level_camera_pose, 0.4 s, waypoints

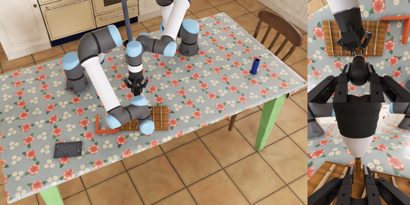R -108 1335 1205, -21 41 89, 97 -1 23, 21. L -111 1199 1212, 0 100 -5, -100 0 -1, 35. Camera 2151, -1 73 68, 100 1 0
R473834551479541589597499523021 L472800553500600495400500499035

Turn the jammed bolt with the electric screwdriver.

R472834551505541591600500495021 L472800553500600495400500499025
